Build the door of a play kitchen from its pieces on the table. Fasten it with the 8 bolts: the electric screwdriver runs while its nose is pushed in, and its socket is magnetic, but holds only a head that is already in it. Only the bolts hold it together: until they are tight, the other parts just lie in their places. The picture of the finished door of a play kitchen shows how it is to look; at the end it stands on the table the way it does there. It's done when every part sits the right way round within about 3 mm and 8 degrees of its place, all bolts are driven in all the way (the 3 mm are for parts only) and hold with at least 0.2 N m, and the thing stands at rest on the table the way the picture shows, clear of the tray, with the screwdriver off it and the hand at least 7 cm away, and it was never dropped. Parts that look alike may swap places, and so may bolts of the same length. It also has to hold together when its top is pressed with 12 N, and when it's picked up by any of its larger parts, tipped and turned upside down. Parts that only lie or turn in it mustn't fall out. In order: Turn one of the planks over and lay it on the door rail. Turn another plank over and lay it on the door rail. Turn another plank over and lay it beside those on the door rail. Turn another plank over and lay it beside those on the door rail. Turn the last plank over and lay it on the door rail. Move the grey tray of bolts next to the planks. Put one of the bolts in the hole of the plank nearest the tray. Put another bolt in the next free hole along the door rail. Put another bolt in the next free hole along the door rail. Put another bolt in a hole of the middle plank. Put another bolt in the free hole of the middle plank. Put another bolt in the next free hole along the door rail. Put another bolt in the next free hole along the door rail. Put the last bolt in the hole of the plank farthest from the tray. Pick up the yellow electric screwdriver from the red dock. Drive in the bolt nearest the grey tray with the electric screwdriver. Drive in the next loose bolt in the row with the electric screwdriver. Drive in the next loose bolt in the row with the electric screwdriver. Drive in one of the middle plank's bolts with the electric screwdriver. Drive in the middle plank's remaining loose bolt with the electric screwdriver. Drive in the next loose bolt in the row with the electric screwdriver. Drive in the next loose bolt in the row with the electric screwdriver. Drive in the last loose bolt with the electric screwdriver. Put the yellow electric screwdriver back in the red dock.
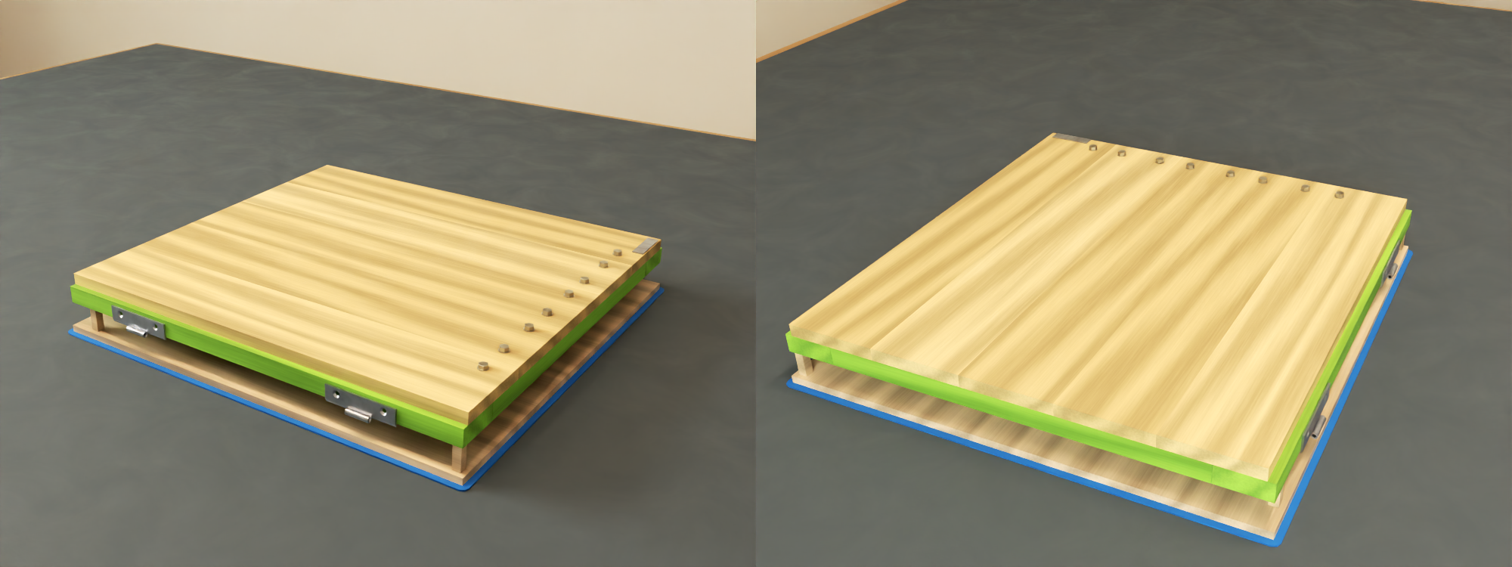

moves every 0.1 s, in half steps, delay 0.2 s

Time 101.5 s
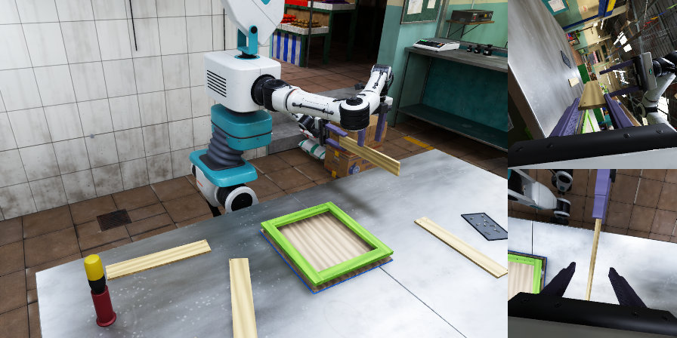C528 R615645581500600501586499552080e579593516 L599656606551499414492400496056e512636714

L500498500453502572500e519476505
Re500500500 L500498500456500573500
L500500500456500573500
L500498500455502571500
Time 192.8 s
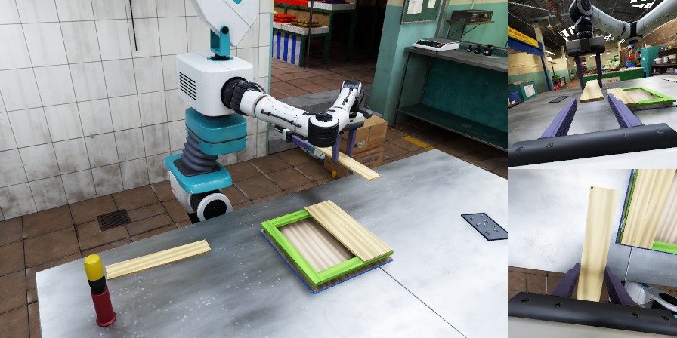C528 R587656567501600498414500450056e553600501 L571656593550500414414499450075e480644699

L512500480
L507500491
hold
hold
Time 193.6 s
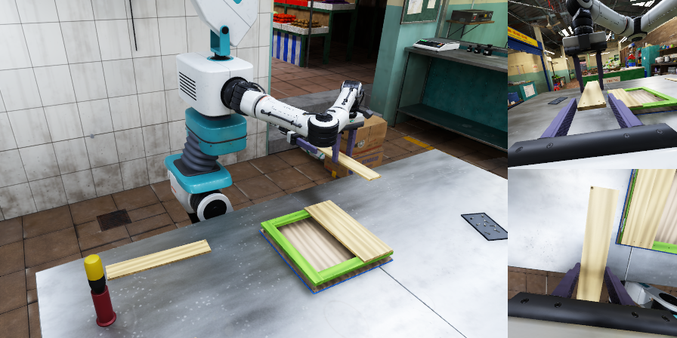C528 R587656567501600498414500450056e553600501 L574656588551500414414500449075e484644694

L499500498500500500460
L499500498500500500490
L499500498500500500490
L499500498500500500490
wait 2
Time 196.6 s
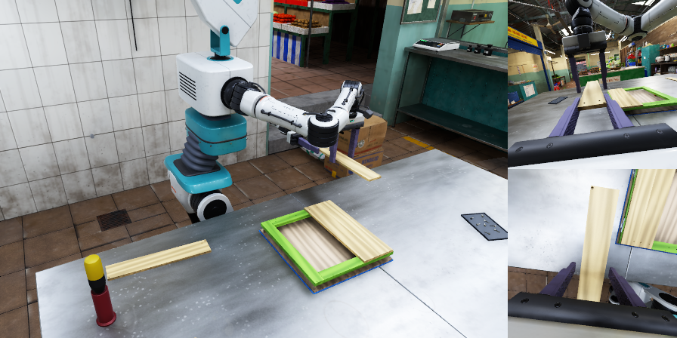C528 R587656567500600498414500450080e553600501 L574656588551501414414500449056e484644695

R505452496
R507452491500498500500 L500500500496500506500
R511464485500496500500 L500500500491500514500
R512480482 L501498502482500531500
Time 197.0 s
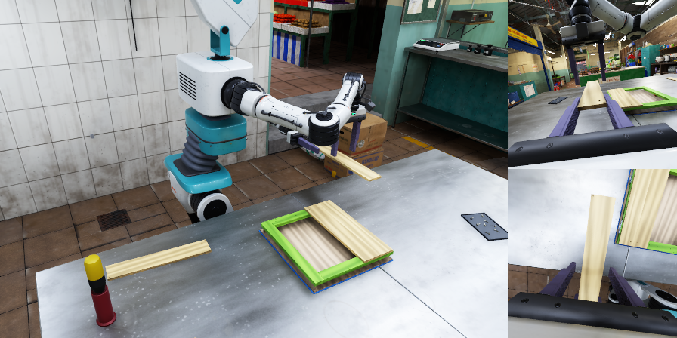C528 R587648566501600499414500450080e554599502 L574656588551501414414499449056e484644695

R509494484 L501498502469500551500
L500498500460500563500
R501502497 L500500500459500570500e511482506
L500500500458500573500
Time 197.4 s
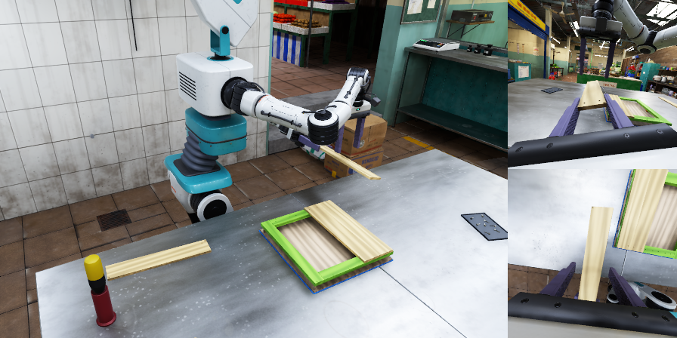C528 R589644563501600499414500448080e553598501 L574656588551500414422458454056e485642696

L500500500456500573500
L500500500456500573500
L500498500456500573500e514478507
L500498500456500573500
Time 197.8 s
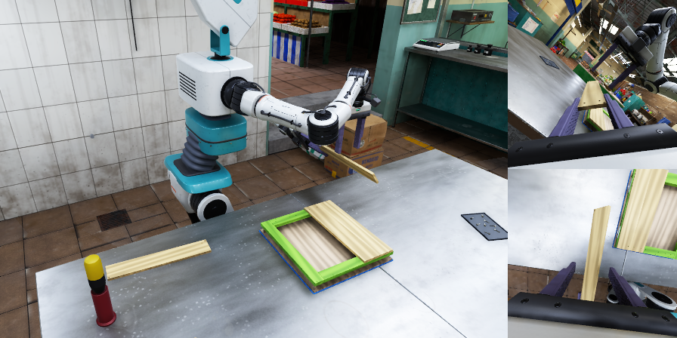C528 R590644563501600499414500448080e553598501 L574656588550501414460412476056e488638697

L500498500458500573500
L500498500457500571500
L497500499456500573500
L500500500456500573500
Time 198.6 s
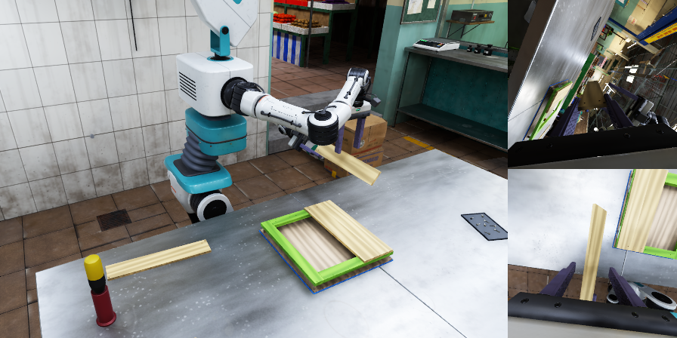C528 R590644563501600499414500448080e553598501 L575656589551500414564433537056e493628698

L500500500457502571500
L501498502463500560500
L501498502474500543500
L500498500486500525500
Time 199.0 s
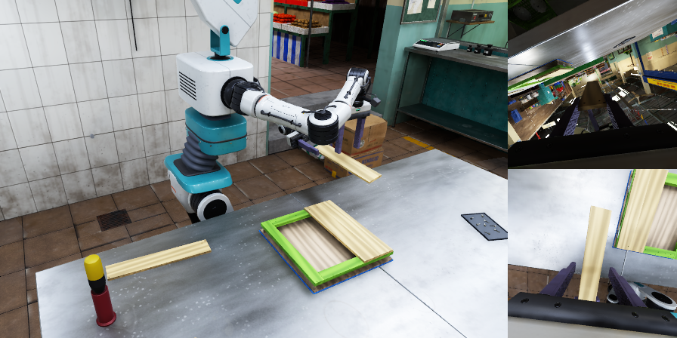C528 R590645563501600498414500448080e553598501 L575656589551500414585487550056e496624698

L500498500495500509500
L500500500
hold
hold
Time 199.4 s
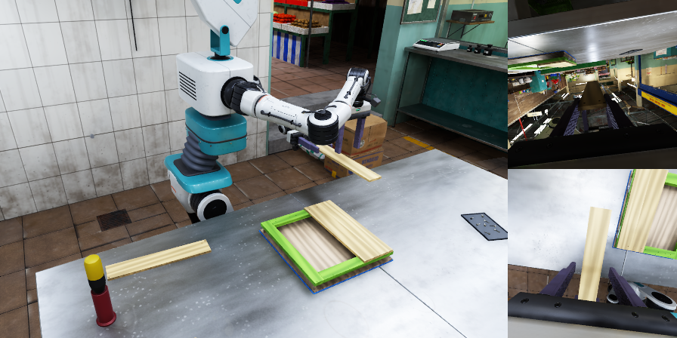C528 R590645563501600498414500448080e553598501 L575656589551500414586500551056e496623698

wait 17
R500502500500498500487
R500510500
R500522500
R501536502
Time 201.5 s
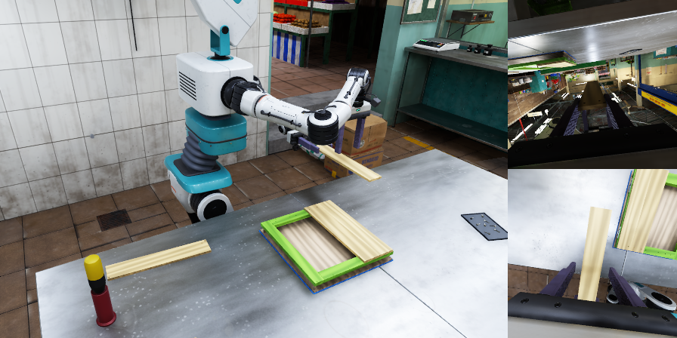C528 R590645563501600499415500447080e553598501 L575656589551500414586500551056e496623698

R501542502
R500540500
R499530498
R500518500
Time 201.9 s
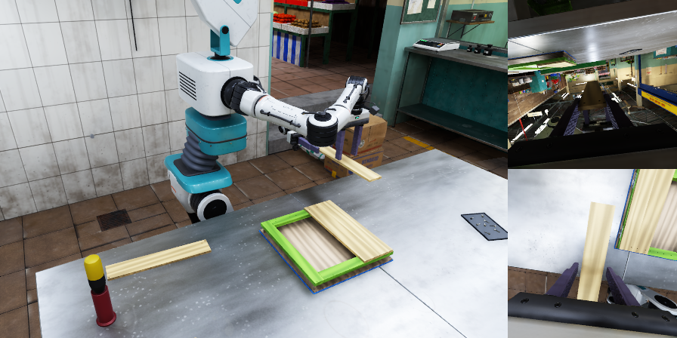C528 R590653563500600498415500447067e552599500 L575656589551500414586500551056e496623698

R500508500
hold
hold
hold
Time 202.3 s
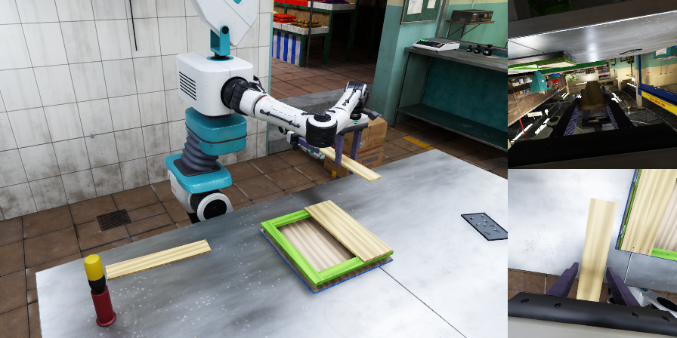C528 R590656563501600498415500448067e552600500 L575656589551500414586500551056e496623698

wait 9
R500500500500500500460
R500500500500500500460
R500500500500500500460
hold
R500500500500500500490
R500500500500500500490
R500500500500500500490
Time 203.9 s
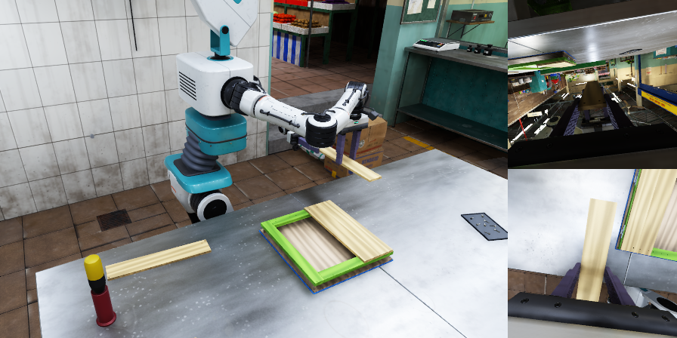C528 R590656563501600498415500448056e552600500 L575656589551500414586500551056e496623698

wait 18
L500500500498500501519
hold
hold
hold
hold
hold
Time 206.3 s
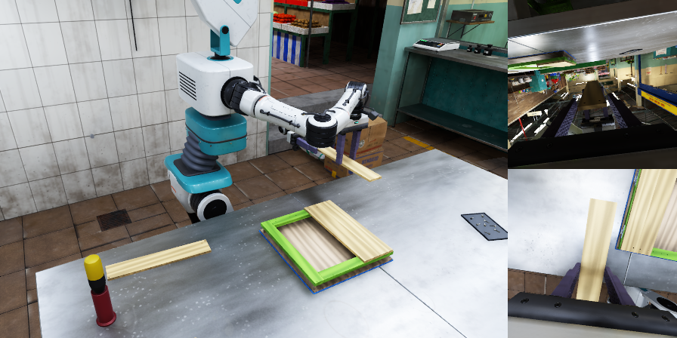C528 R590656563501600498415500448056e552600500 L575656589551500414586500551075e496623698

L498500501
L492500512
L484500526e492486523
L473498547
L465498563
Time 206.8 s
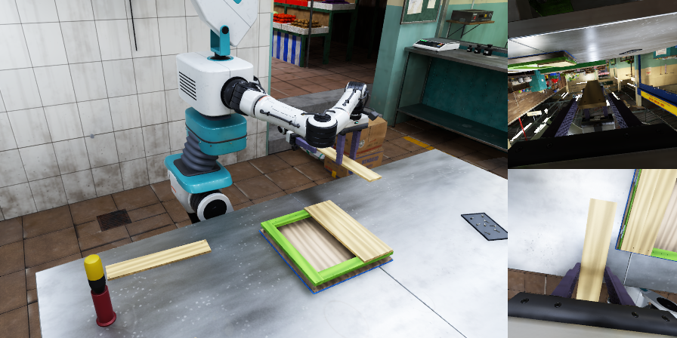C528 R590656563501600498415500447056e552600500 L573656592551500414586501551075e495622700

R499498498 L459498570
R497500493 L458500564
R488506475 L468500549
R480512454500502500500 L480500531
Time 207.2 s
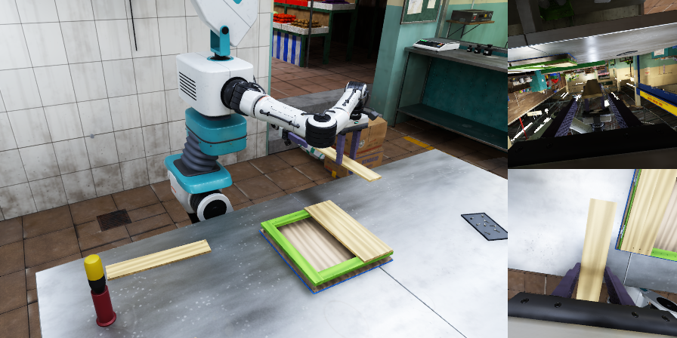C528 R589656562501600498415500448056e551600499 L565656606551500414586501551075e487618712

R476514434 L491500514
R472516423
R469518422
R468518424500502500500
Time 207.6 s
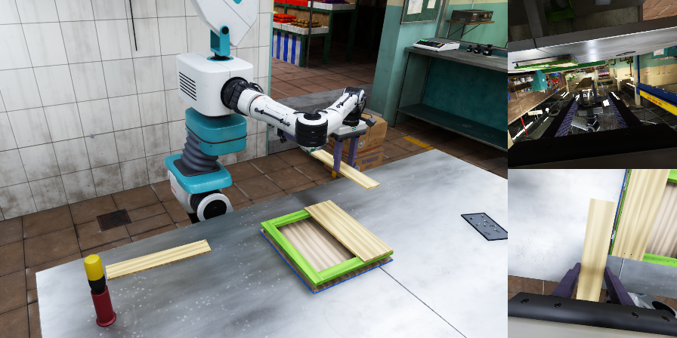C528 R584659549501600499414500448056e539595489 L562656610551500414586501551075e484617715

R467518423
R467518421499502503500e426468471
R468518420 Le504494499
R469518422500502500500e431472482
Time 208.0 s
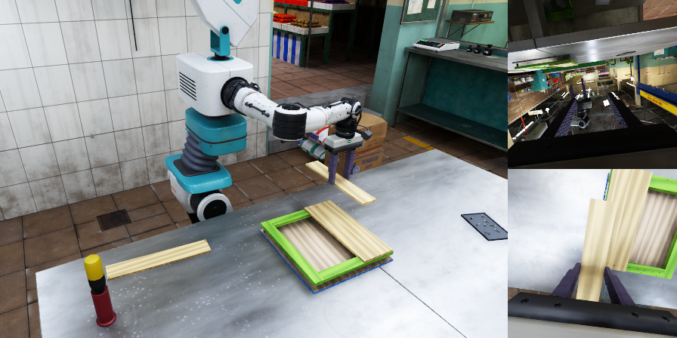C528 R577664532501600499414500449056e523587481 L562656610551500414586501551075e484617715

R469518422
R469518422
R471518421498502501500
R471518421
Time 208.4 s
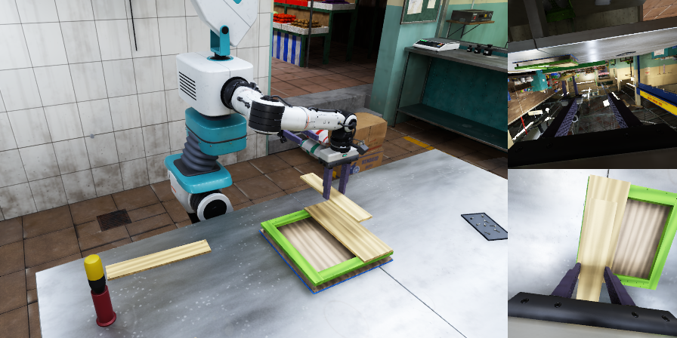C528 R570668515501600499413500450056e508580478 L562656610551500414586501551075e484616715

R472518419498502501500e450488498
R472518419
R474522429500502500500
R477526440
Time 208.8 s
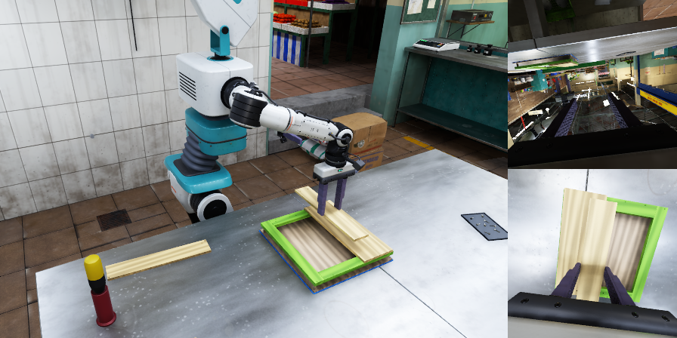C528 R565672499500600498413500451056e499578478 L562656610551500414586501551075e484616715

R485534461497502499500
R492538480
R496532495 L500500500
R498520501
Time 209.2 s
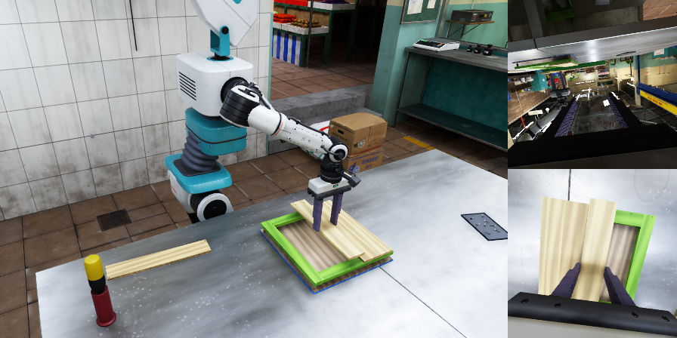C528 R560678488501600498412500452056e494577478 L562656610551500414586501551075e484616715

R498510501
hold
hold
hold
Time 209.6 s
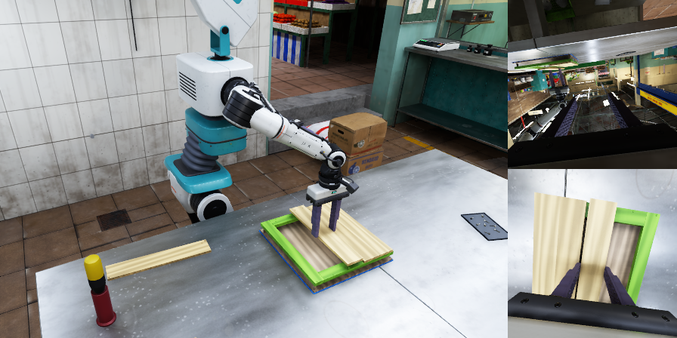C528 R560682488501600497412500452056e496578478 L562656610551500414586501551075e484616715

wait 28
R503502501
R505504502500498500500
R505508502
R503512501
R501510502
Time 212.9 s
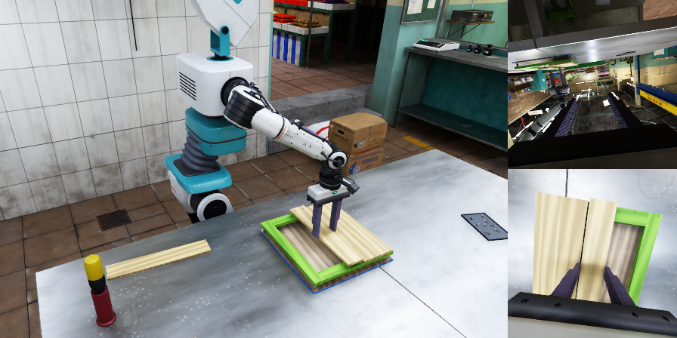C528 R561683488501600498413500451056e497578478 L562656610551500414586501551075e484616715

R501508502
R503504501e499508498
R503502501
R505502502
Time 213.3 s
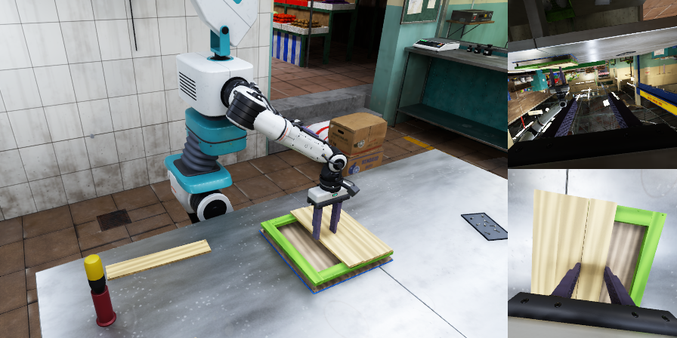C528 R561685488501600498413500451056e498578478 L562656610551500414586501551075e484616715

hold
hold
hold
hold
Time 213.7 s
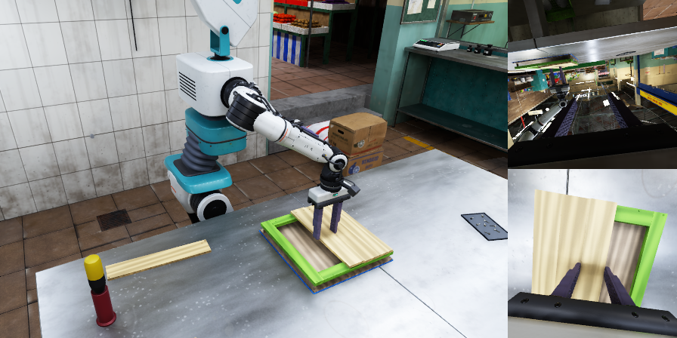C528 R561685489501600498413500451056e498579478 L562656610551500414586501551075e484616715

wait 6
R503502501500500500515
R503502501500500500509
hold
hold
hold
hold
hold
R500496500
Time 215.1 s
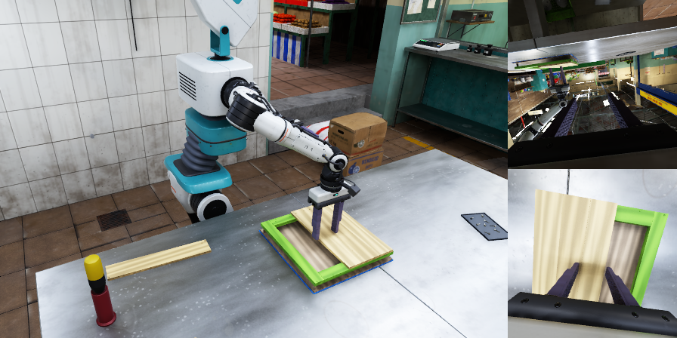C528 R562685489501600498413500451065e498580478 L562656610551500414586501551075e484616715

R500488500
R500476500
R500466500
R498468501
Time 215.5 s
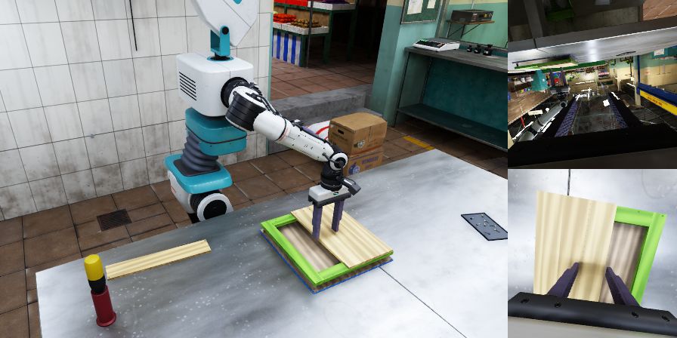C528 R562682489501600498413500451065e497579478 L562656610551500414586501551075e484616715

R498478501
R499490498
hold
R500500500
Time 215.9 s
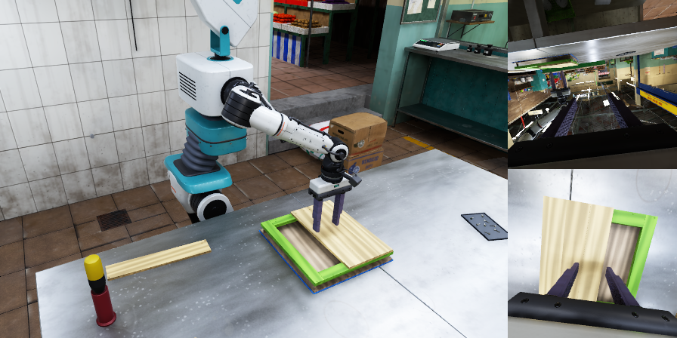C528 R562677489501600498413500451065e495577478 L562656610551500414586501551075e484616715

hold
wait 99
B496500500
B487500500
B477500500
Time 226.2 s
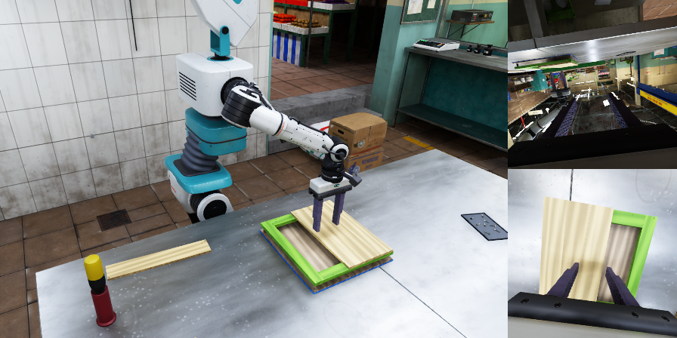C528 R561677489501600498413500451065e494577478 L562656610551500414586501551075e484616715

B468500500
B459500500
B451500501
R500500500 B445500501
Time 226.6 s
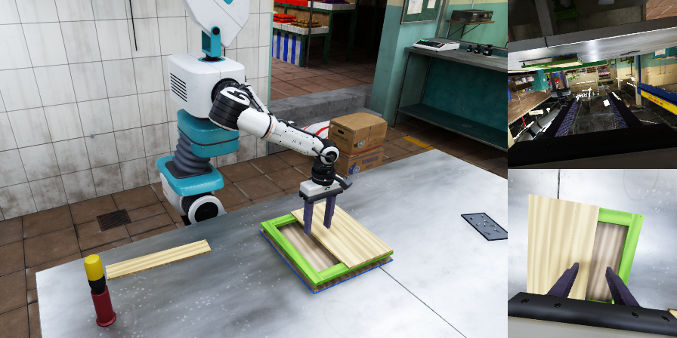C528 R550677482501600497413499451065e483577471 L551656603551500414586501551075e473616708

B440500501
R500500500 B436500500
B433500500
B432500500
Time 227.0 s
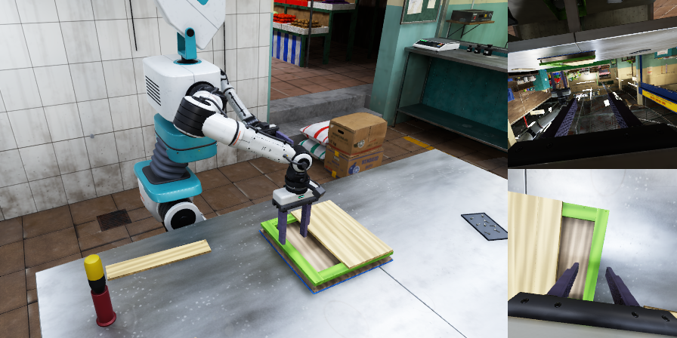C528 R531677471501600498413500451065e467577462 L531656592551500414586501551075e456616699

B433500501
B435500501
B438500501
R500500500 B443500500
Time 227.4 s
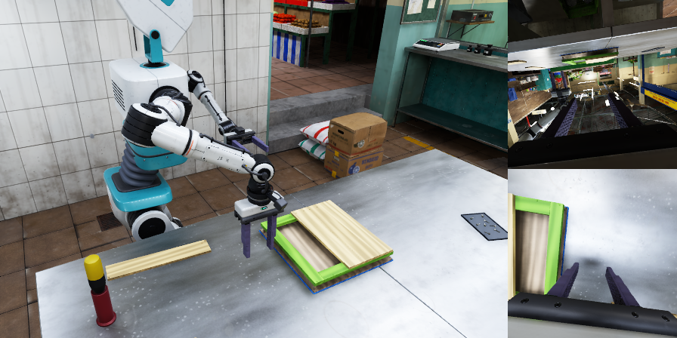C528 R502677455501600498413500451065e435577443 L502656576551500414586501551075e424616680

B448500500
B455500500
B463500501
B472500500
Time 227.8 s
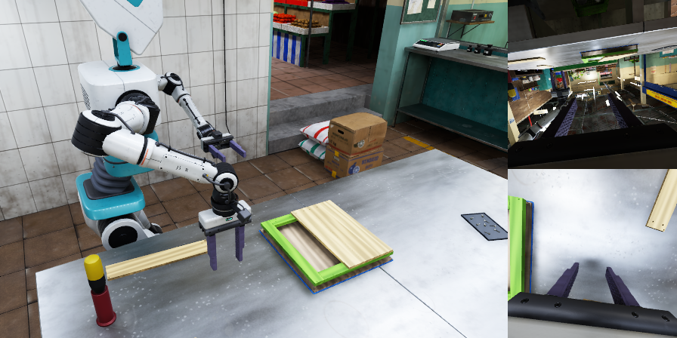C528 R482677443501600498413500451065e415577432 L482656564551500414586500551075e404616668

B482500500
B492500500
hold
hold
